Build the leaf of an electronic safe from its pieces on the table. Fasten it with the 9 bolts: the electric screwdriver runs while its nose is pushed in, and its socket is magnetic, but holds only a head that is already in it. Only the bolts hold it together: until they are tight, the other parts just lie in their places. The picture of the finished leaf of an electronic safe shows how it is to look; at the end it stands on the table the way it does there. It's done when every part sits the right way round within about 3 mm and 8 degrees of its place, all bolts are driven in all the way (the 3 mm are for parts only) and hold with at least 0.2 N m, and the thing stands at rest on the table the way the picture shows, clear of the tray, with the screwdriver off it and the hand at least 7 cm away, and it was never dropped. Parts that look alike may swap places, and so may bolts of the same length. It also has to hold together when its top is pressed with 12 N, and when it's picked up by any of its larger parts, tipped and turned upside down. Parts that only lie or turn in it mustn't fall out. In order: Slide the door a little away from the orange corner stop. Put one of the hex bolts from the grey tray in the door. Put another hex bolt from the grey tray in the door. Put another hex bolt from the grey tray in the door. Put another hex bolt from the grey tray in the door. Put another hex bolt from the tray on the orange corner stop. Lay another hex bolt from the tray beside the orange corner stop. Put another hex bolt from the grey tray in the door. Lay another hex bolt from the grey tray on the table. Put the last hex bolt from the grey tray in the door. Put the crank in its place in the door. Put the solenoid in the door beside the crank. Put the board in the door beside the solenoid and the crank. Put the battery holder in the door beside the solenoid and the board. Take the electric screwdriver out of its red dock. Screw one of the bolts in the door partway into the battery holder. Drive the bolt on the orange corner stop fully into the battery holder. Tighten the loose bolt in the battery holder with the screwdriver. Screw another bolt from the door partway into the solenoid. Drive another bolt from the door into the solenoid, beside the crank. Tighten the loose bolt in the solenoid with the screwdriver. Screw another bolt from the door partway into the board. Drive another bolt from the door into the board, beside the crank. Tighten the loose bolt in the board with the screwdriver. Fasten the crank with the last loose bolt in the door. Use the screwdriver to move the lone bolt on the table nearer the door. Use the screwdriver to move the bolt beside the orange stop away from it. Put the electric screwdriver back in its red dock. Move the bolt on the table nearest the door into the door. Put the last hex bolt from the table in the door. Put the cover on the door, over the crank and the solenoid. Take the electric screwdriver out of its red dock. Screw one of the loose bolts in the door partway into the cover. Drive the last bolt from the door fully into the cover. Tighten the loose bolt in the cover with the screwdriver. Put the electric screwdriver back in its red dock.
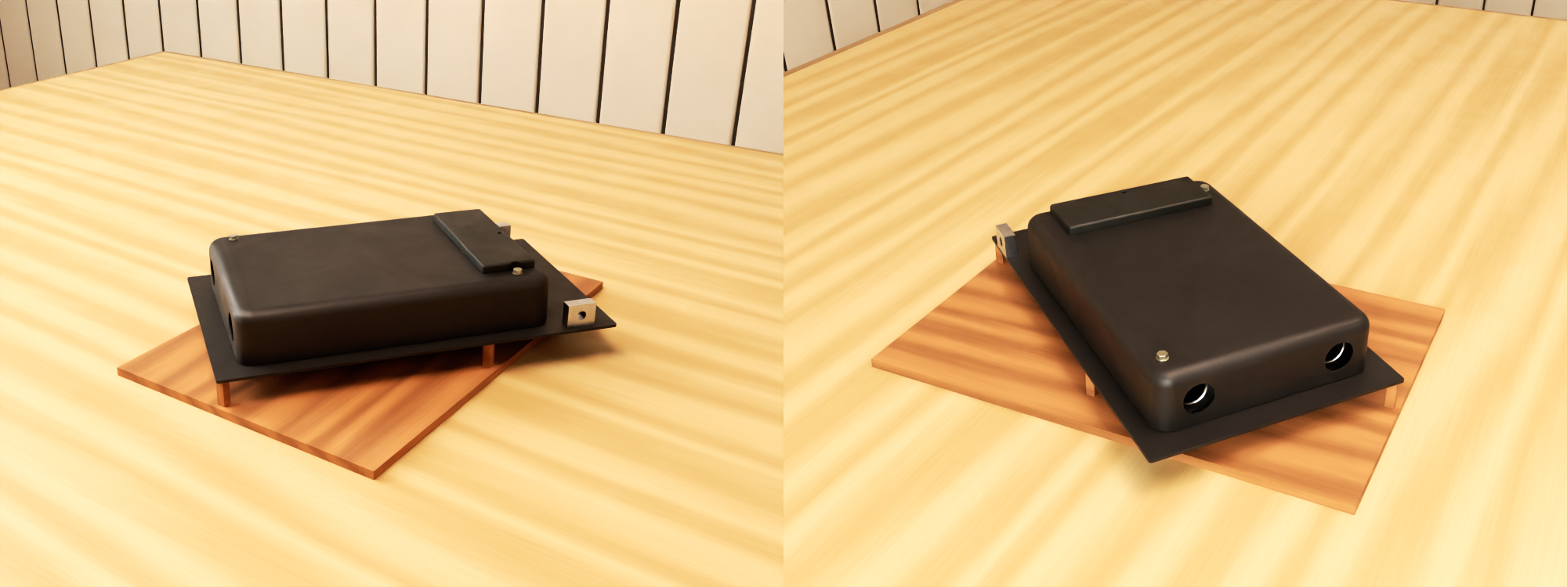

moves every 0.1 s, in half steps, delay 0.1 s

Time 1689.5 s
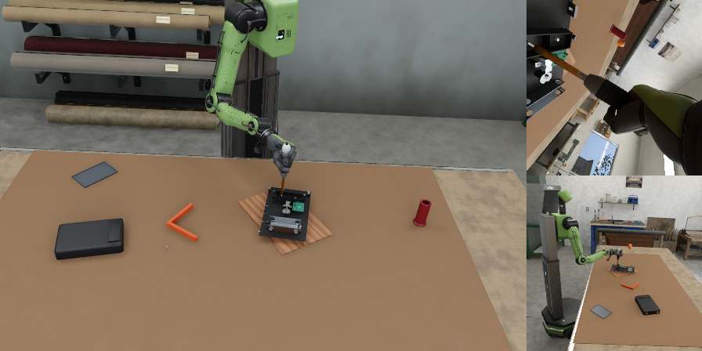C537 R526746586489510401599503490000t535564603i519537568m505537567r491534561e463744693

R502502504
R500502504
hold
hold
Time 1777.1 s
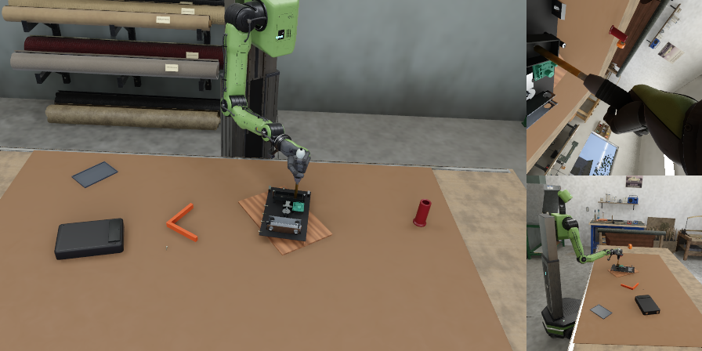C537 R539750584489510401599502490000t535564603i520537568m506537568r490534561e478747693

hold
hold
Rr500509492
hold
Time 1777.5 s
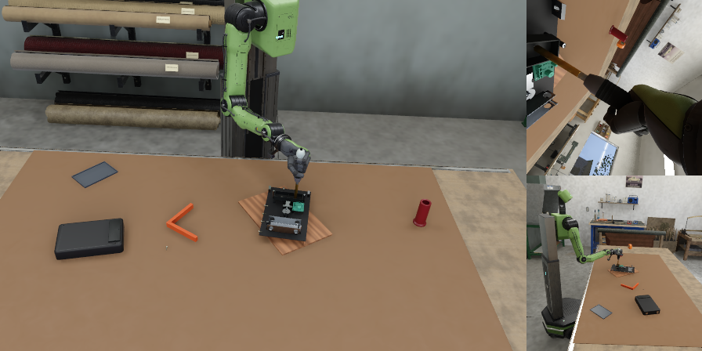C537 R539750584489510401599503490000t535564603i520537568m506537568r490534561e478747693

hold
Rm500508490
hold
hold
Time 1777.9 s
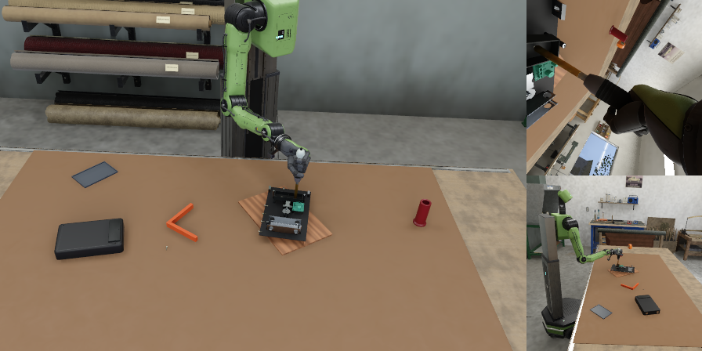C537 R539750584489510401599503490000t535564603i520537568m506537567r491534561e478747693

hold
hold
hold
hold
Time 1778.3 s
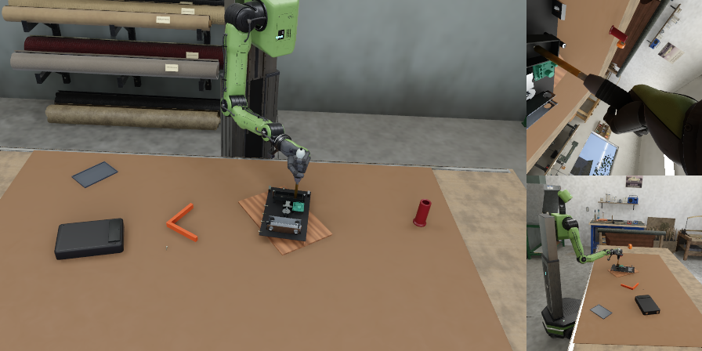C537 R539750584489510401599503490000t535564603i520537568m506537567r491534561e478747693

R498506498i502507489r499510493
R498508496
hold
R500508496
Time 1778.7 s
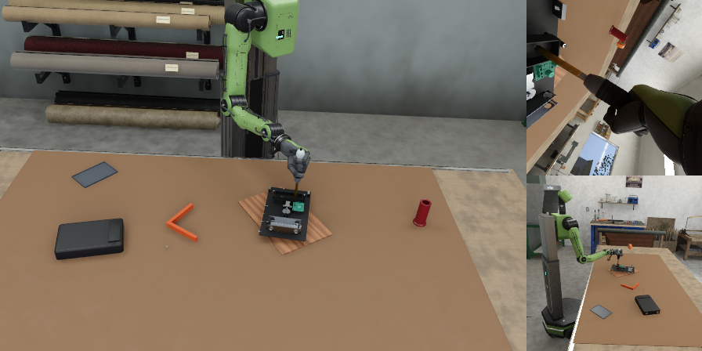C537 R539750584489510401599502490000t535564603i520537568m506537568r491534561e478747693

R498510496m500508489
Ri501507489
hold
hold
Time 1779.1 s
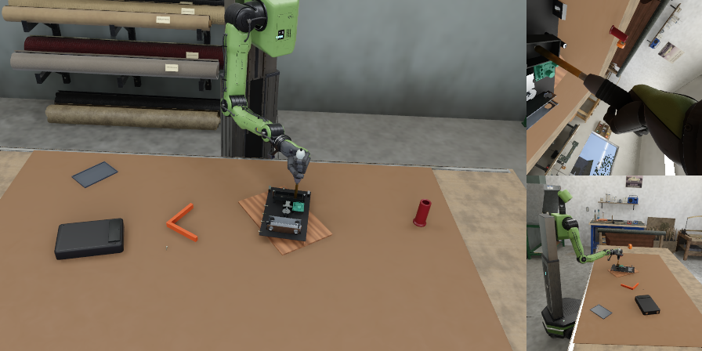C537 R539750584489510401599502489000t535564603i520537568m505537567r491534561e478747693

R500508498
hold
hold
R498508498
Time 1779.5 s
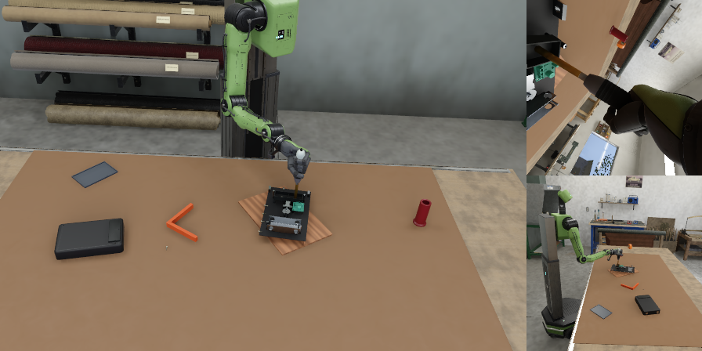C537 R539750584489510401599503490000t535564603i520537568m505537567r491534561e478747693

hold
R498508496
R498508496
R498510496
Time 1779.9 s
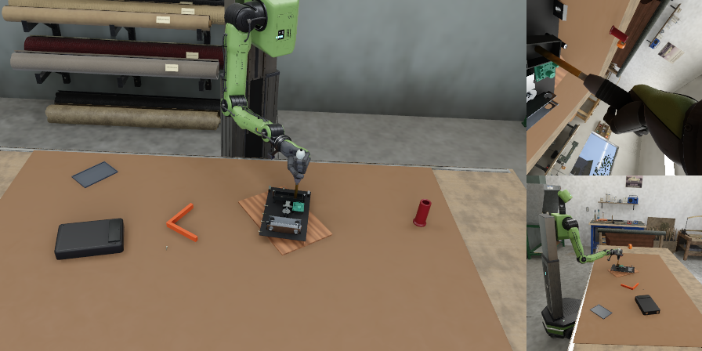C537 R539750584489510401599502490000t535564603i520537568m505537567r491534561e478747693

Rr499509492
hold
R500508496
Rm500509490
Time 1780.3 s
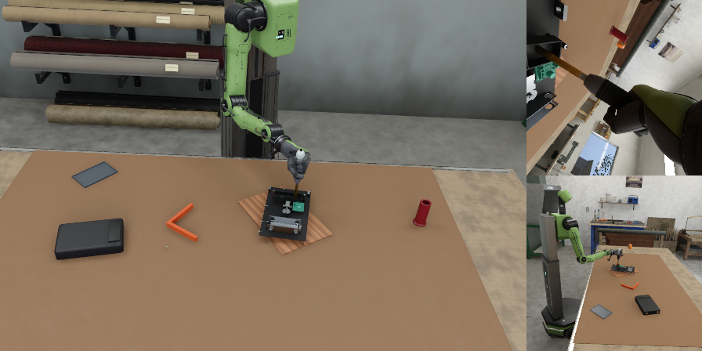C537 R539751584489510401599502490000t535564603i520537568m505537567r490534561e478747693

hold
R498510498
hold
hold
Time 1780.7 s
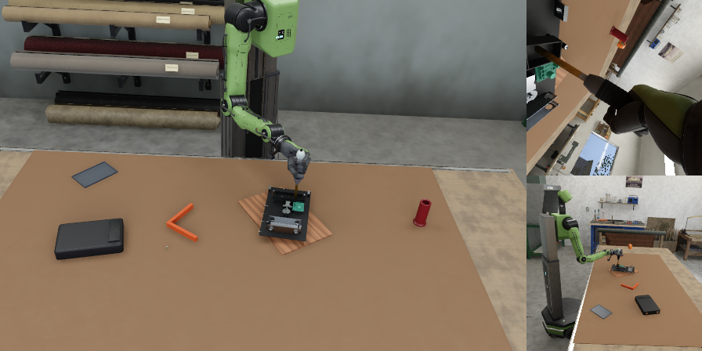C537 R539751584489510401599503490000t535564603i520537568m505537567r490534561e478747693

hold
hold
hold
Rm501508490r500510493
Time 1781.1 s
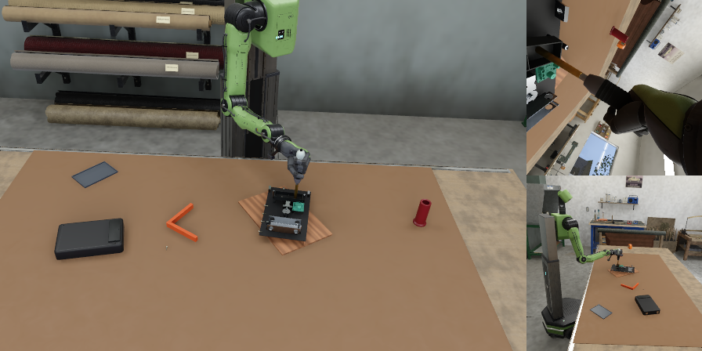C537 R539751584490510401599503490000t535564603i520537568m505537568r490534561e478747693

hold
hold
hold
hold
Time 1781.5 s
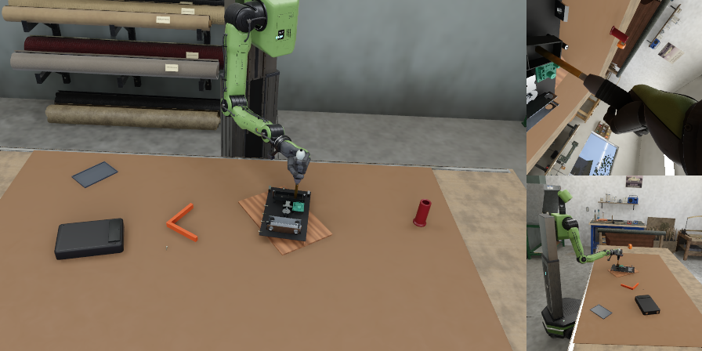C537 R539751584489510401599503490000t535564603i520537568m505537567r491534561e478747693

hold
hold
Ri501507489
hold
Rm500508489
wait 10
R498508496
R498504498
R498500498r499509492
R500498500
R500496500
R500496500
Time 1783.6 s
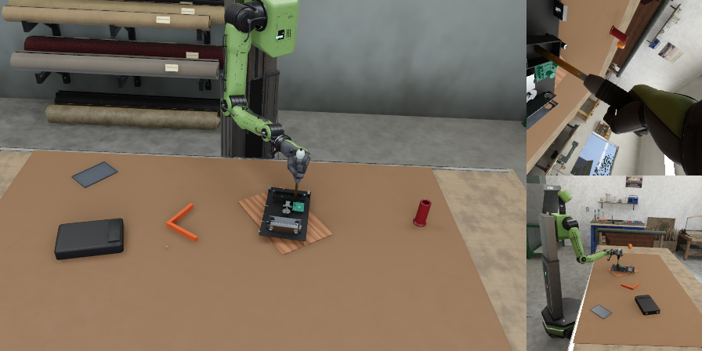C537 R539750584489510401599503490000t535564603i520537568m505537567r490534561e478747693

R500494500
R500492502
R500488502m500509490r499510493
R502488502500500500500
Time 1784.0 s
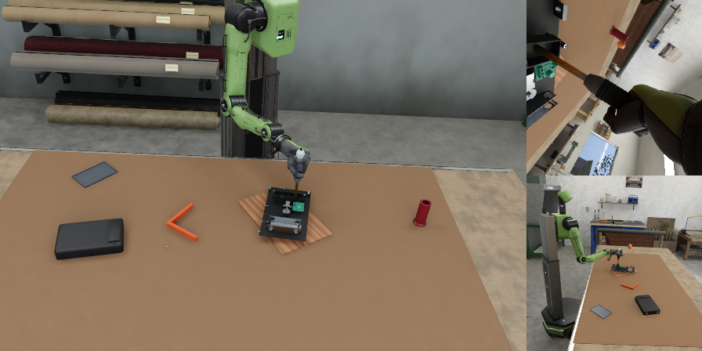C537 R539750584490510401599503490000t535564603i520537568m505537567r491534561e477747693

hold
hold
R500500502
hold
hold
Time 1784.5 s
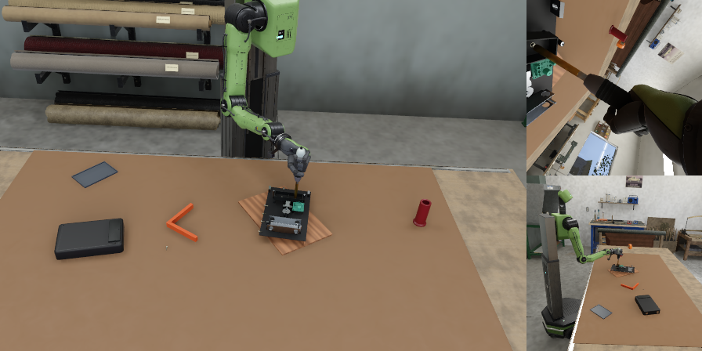C537 R539749584490509401599503490000t535564603i520537568m505537567r490534561e477747693

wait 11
R500494500
R500488500
R500482500
R502482502
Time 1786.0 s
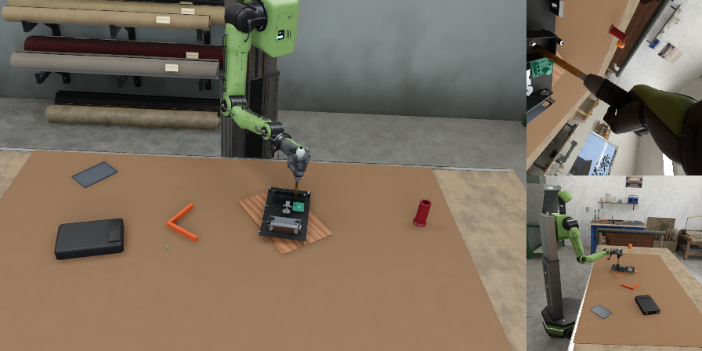C537 R539747584489509401599503490000t535564603i520537568m505537567r490534561e477747693

R502488502
R502494502
hold
hold
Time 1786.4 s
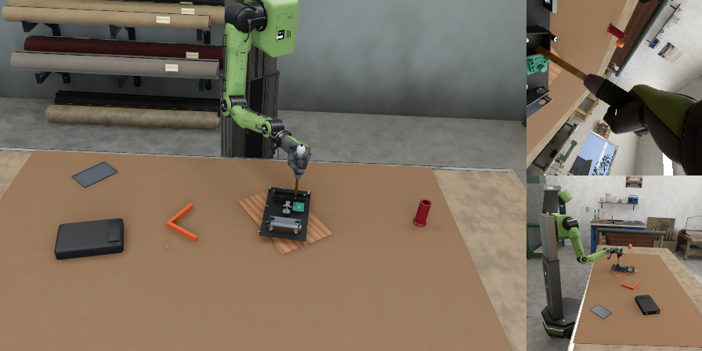C537 R539745584489509401599503489000t535564603i520537568m505537567r490534561e477746693

hold
Rr500510492
hold
hold
hold
hold
Rm501508490
hold
hold
Rr499510493
hold
hold
hold
Rm500508490
hold
hold
hold
hold
hold
hold
Ri500507489m500508490
hold
Rr499509492
hold
hold
Ri501507489
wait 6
Rm500508490
Ri502507489
hold
hold
Rr499510493
hold
hold
hold
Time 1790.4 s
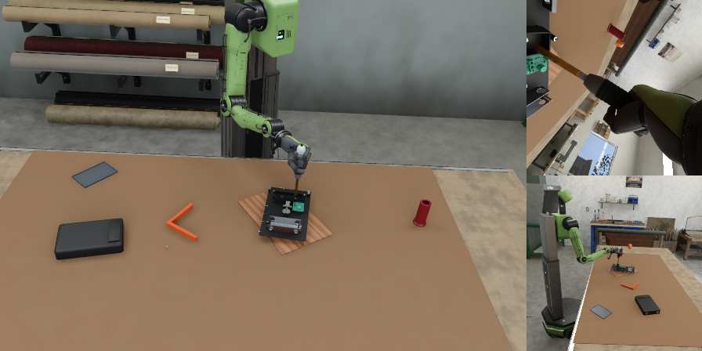C537 R539745584489509401599503489000t535564603i520537568m505537567r490534561e477746692

hold
Ri501507489
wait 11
Ri500507489
hold
hold
hold
hold
hold
Ri501507489
hold
hold
hold
hold
Ri502507489
hold
hold
hold
hold
Rr500509492
hold
hold
hold
Ri501507490
hold
hold
hold
R502484496r499510493
R509460489502502500500
R516430481500502500500
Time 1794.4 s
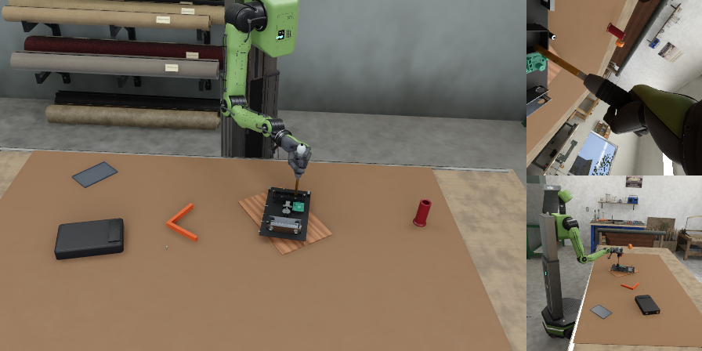C537 R539743583489509401599503489000t535564603i520537568m505537567r491534561e478746692

R520412482500504500500i500507489
R518400483
R513398487500504500500
R507394491500504500500
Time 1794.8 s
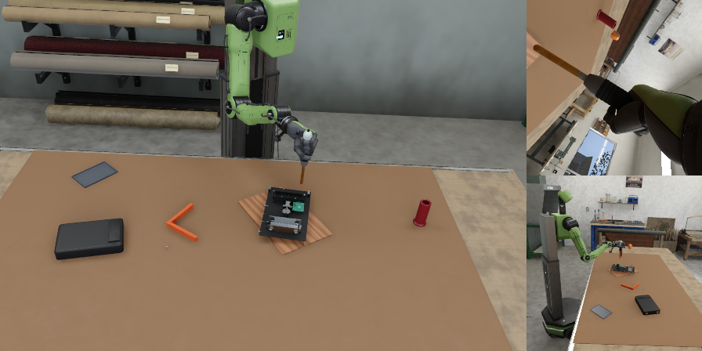C537 R542725579487509401599503487000t535564603i520537568m505537567r491534561e483744685

R505390492500504500500
R502390496500504500500i501507489
R502392500500504500500
R494396505504506498500
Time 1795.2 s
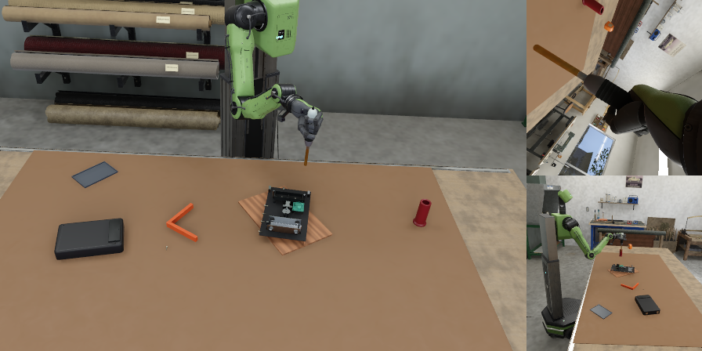C537 R543703578484508402599503484000t535564603i520537568m505537567r491534561e489739675

R483398509508508495500
R469428505515512489500
R458474498521514484500r499509492
R451524490528518480500
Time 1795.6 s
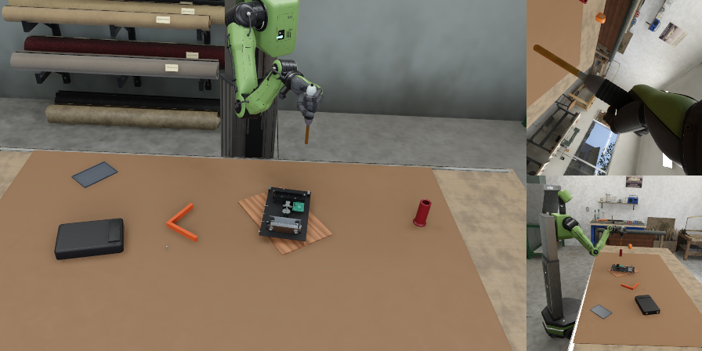C537 R537687579477518404597499477000t535564603i520537568m505537567r491534561e492731663

R449552484528520476500i502507489
R450574480526520478500
R450586480526520478500
R451588482524520480500
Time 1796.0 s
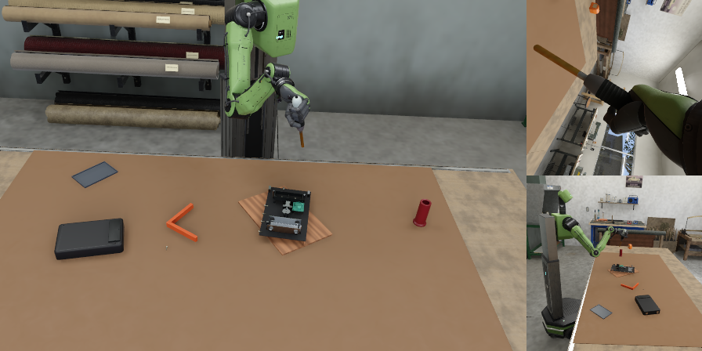C537 R526702575469540414592489462000t535564603i520537568m505537567r490534561e481731663

R453586484522520480500
R453584486520520480500
R449582489520520480500i501507489
R442582493520522482500
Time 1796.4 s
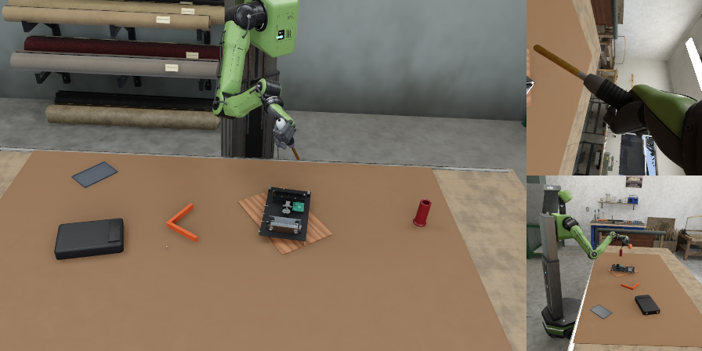C537 R516720572464556425584483448000t535564603i520537568m505537567r490534561e469733666

R436582494518522481500
R432582494516524479500
R428584494516524479500r499510493
R426578496514524481500
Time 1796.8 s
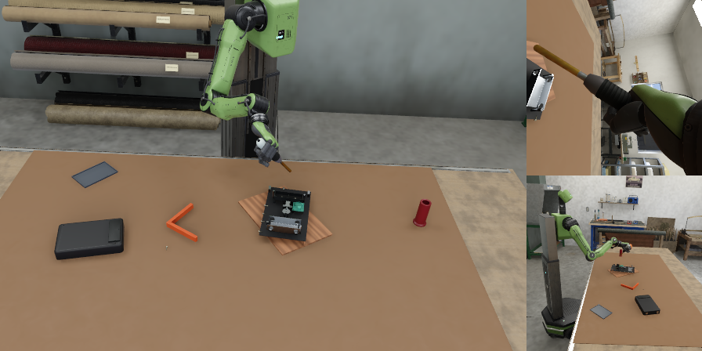C537 R503735571462568437573480434000t535564603i520537568m505537567r490534561e460732669

R428572496514524481500
R426568500512526481500
R421566505512526481500
R417560509510528481500
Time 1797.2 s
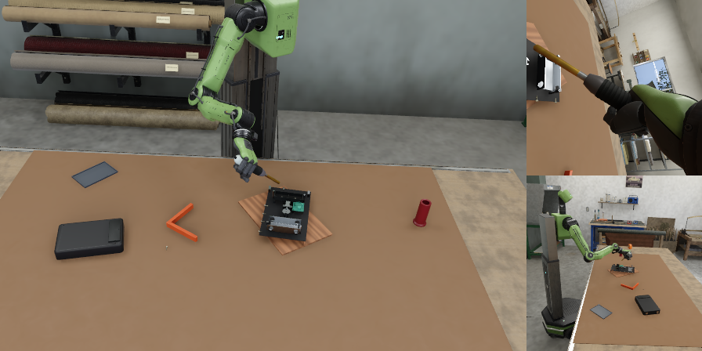C537 R485753571461579452554477419000t535564603i520537568m505537567r490534561e446729673

R417554511508528481500
R415550511506528480500
R409548510506528480500
R405542512504530480500
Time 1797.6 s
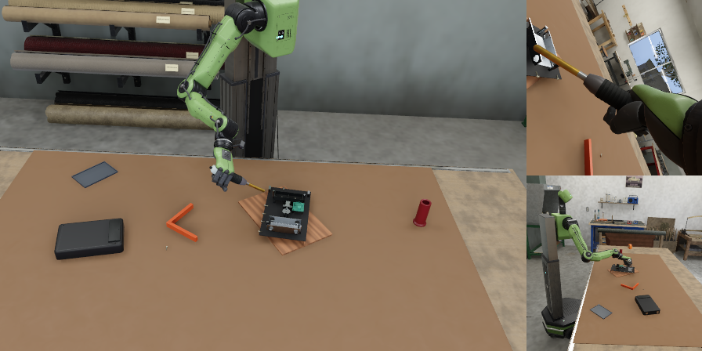C537 R469762573463585462536475410000t535564603i520537568m505537567r490534561e438725675

R402536514502530480500
R400530513500530482500
R396524515500530482500
R394518513498530482500
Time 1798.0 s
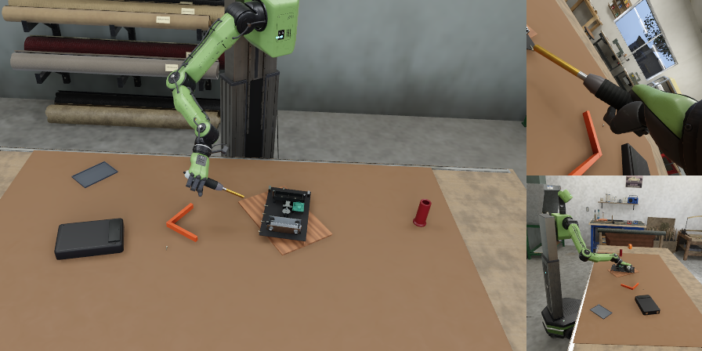C537 R448770575467590470513473405000t535564603i520537568m505537567r490534561e428718677

R395512511496530482500i500507489
R399504511494530481500
R403498512494528481500
R413492508493526483500i501507489
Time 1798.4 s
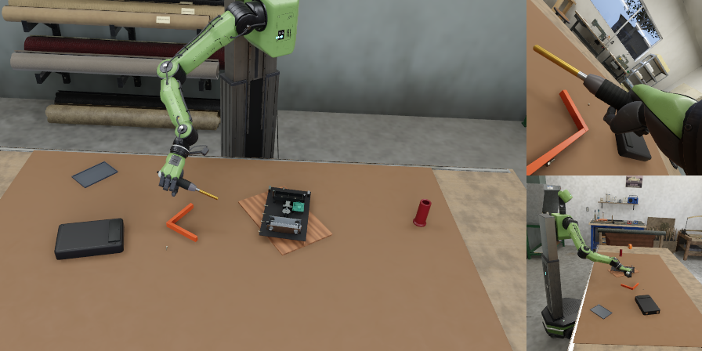C537 R424772577474593472486468406000t535564603i519537568m505537567r490534561e417705679

R425488506493522485500
R450490502495514492500
R478494502498506496500
hold
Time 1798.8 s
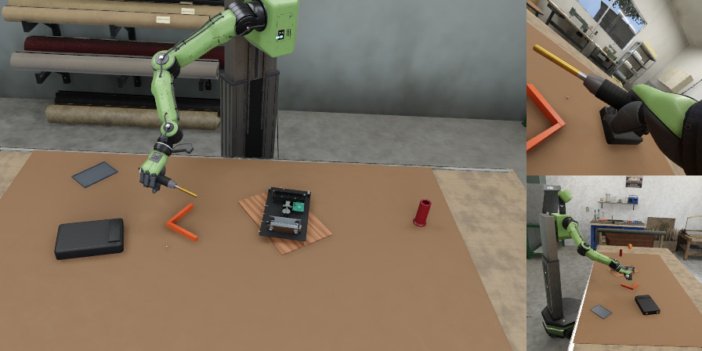C537 R413771577477593471475466409000t535564603i520537568m505537567r490534561e415700678

hold
hold
hold
B500500502
R512500495500498498500i502507489 B500500513
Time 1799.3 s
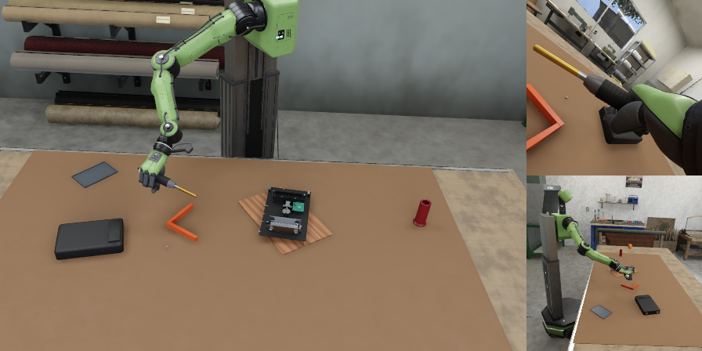C537 R413770577477593471474466410000t535564603i520537568m505537567r490534561e414700678

R540500481498494500500 B500500532
R578500467498490500500 B500500550
R599500462498486500500 B500500561
R586498472500488500500 B500500562
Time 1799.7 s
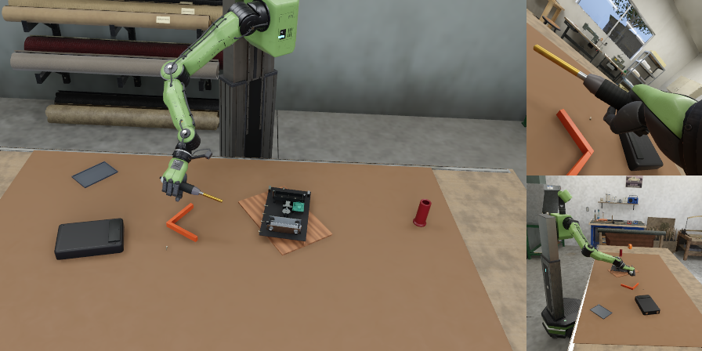C537 R449771563483593467492465407000t535564603i520537568m505537567r490534561e431709667

R547496490r500510493 B500500556
R497496505500500500500i501507489 B500500541
R446496513501506498500 B500500522
R410498518501512498500
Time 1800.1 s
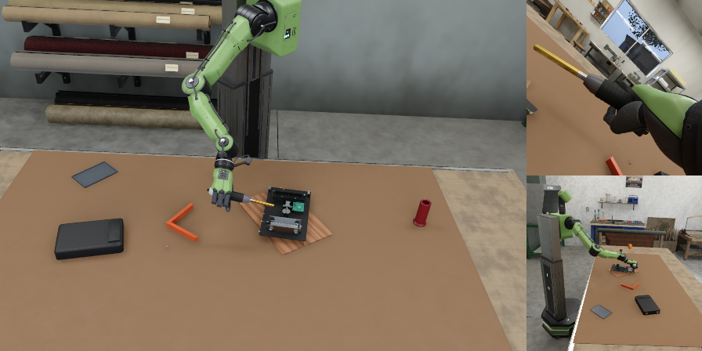C537 R477771557487593465505465406000t535564603i520537568m505537567r491534561e445712658

R402498521501512496500
R428498517501510498500
R462498512
R487500508
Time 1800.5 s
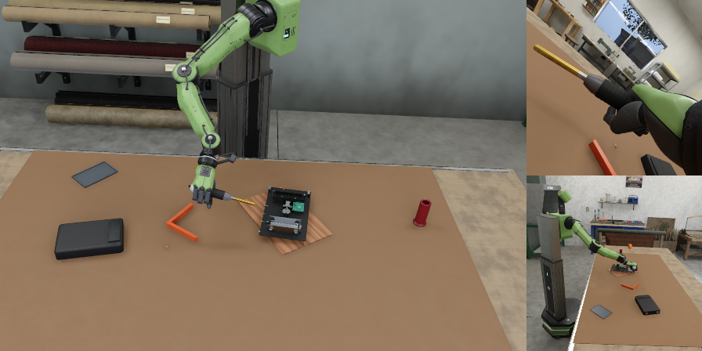C537 R460770559486593466498466406000t535564603i520537568m505537567r491534561e437701658

R497500503500502500500
hold
Rr499509492
hold
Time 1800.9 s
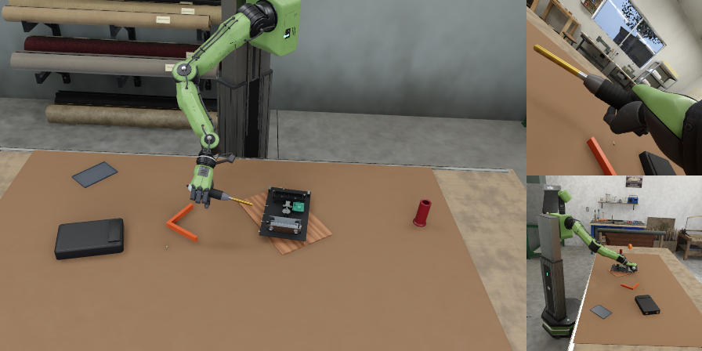C537 R459771560485593467497466406000t535564603i520537568m505537567r491534561e436700658

hold
R501496503
hold
R499498502
hold
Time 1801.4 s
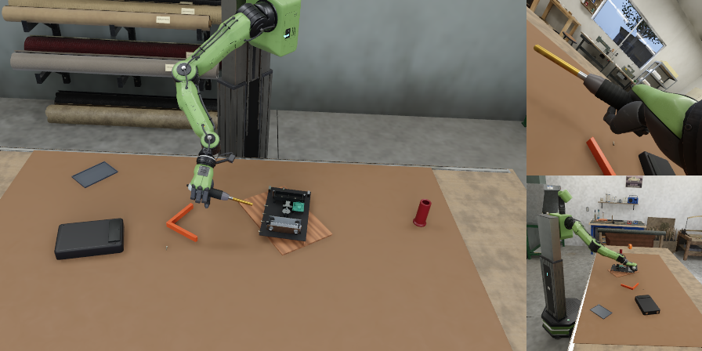C537 R459770560485593467497466406000t535564603i520537568m505537567r491534561e436700658

Rr499510493
hold
hold
hold
hold
hold
Ri500507489
hold
hold
Ri501507489
hold
hold
hold
hold
hold
hold
hold
hold
hold
Ri502507489
hold
hold
hold
hold
Ri501507489
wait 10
Rm501508490
hold
hold
hold
hold
hold
R501500503
R500510500
R500520500503500499500m500508490
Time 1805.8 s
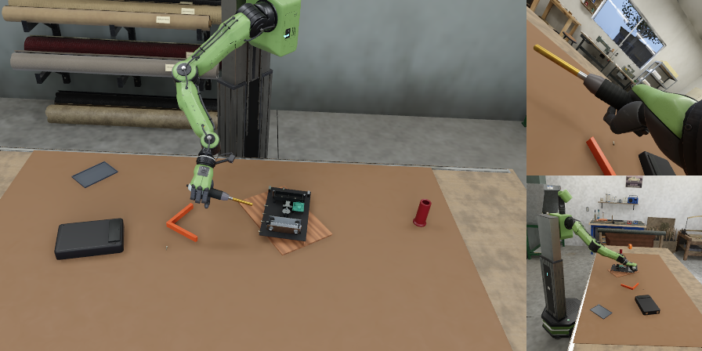C537 R459770560485593467497466406000t535564603i520537568m506537567r491534561e436700658

R502530501
R504530501503500499500
R504518501503500499500i500507489
R504504501
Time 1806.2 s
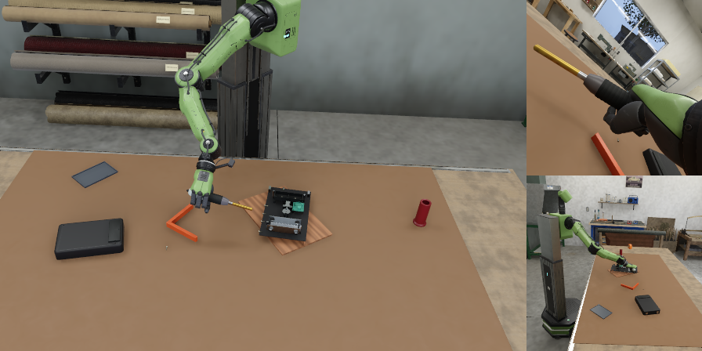C537 R459776559485594469496468405000t535564603i520537568m506537567r491534561e439706659

hold
Ri501507489
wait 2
R501506503
R501522503e500524500
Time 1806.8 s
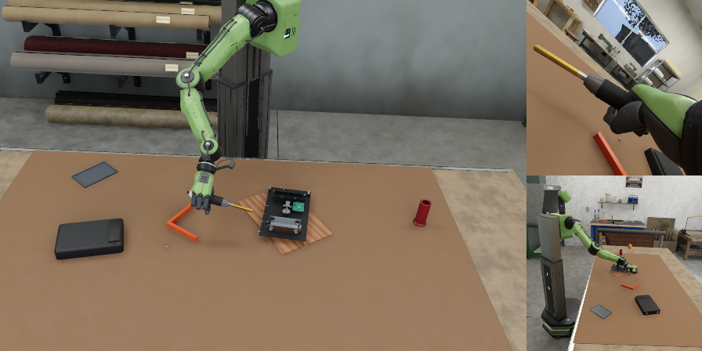C537 R460777559485594469497468405000t535564603i520537568m506537567r491534561e440707659

R501540503m500508490e498542499
R501554503e496554501
R499558502e496558501
R501556504e494558500
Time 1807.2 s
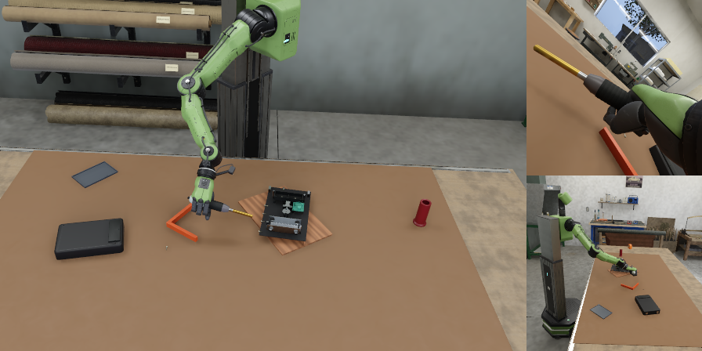C537 R460784559485594469497468405000t535564603i520537568m505537567r491534561e441715659

R501550504e492554499
R501538503e490542499
R501522503i502507489e491526497
hold
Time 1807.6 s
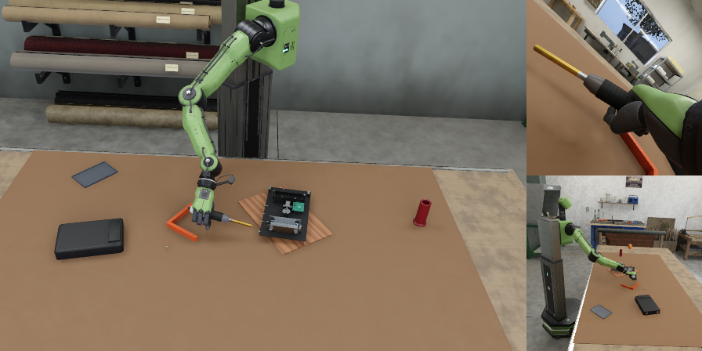C537 R460795559485594469497468405000t535564603i520537568m505537567r491534561e441725660

hold
hold
Ri501507489
hold
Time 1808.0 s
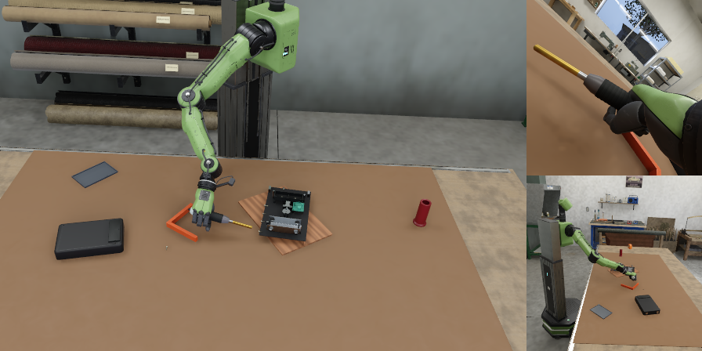C537 R460796559485594469497468405000t535564603i520537568m505537567r491534561e440726659

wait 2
R501496503
hold
R499496502
hold
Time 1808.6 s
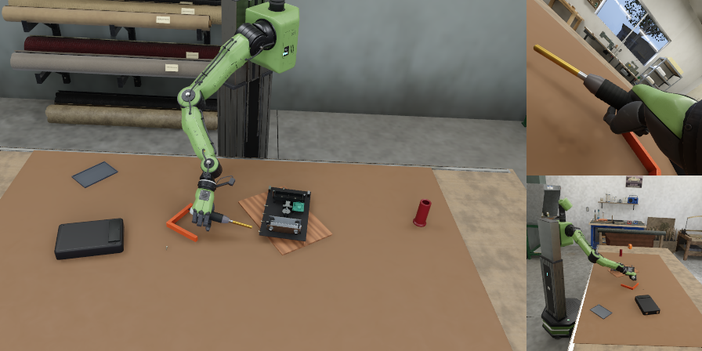C537 R460796559485594469497468405000t535564603i520537568m505537567r491534561e440726659

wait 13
Ri500507489m499508489
hold
hold
Ri501507489
hold
Rm501509490
hold
hold
hold
hold
hold
Ri502507489
hold
hold
hold
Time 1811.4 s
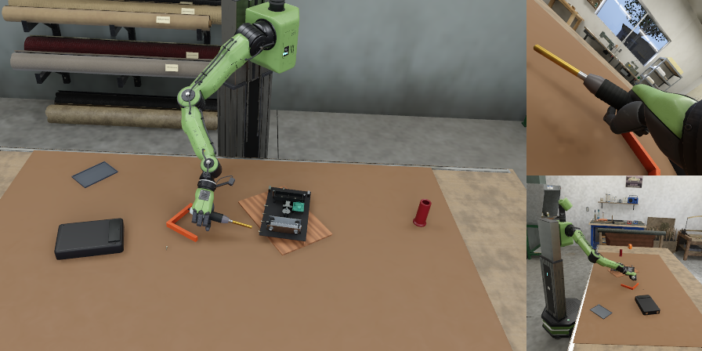C537 R459795559485594469497468405000t535564603i520537568m506537567r491534561e440726659

hold
Ri501507489
hold
hold
hold
Rr499509492
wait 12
Rr500510493
hold
hold
Rr499510493
hold
hold
Ri500507489
hold
hold
Ri501507489
Rm499508490
hold
hold
hold
hold
Rm501508489
hold
hold
hold
Ri502507489
hold
hold
hold
hold
Ri501507489
Rm500509490
Rr499509492
hold
hold
